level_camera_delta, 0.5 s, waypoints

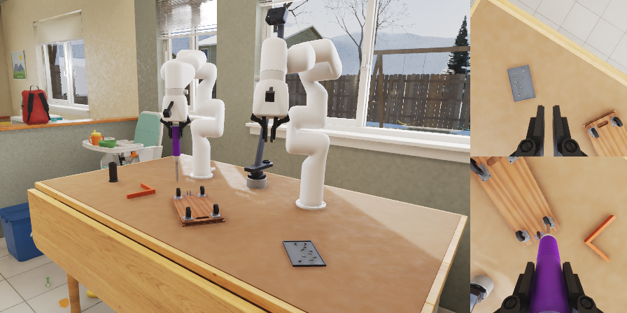R -240 200 1359, 1 100 -4, -99 2 17, 31. L 101 138 952, -5 94 -33, -99 0 14, 9. Camera 500, 0 21 98, 100 -2 0

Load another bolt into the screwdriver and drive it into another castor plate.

R485542518507509501469 L520501472512424503501
